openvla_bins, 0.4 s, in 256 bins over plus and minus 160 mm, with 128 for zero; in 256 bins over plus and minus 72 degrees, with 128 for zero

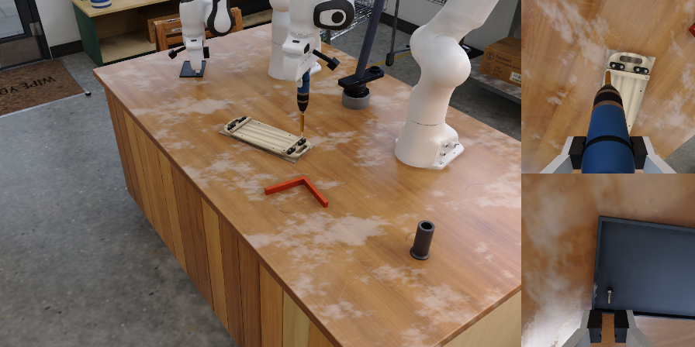R -256 -430 2034, 3 80 60, -11 -60 79, 10. L 128 -284 1506, 3 80 60, -45 54 -71, 36. Camera 917, -2 -80 -60

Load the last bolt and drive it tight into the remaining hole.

128 128 128 128 128 128 33 125 131 130 128 128 128 0
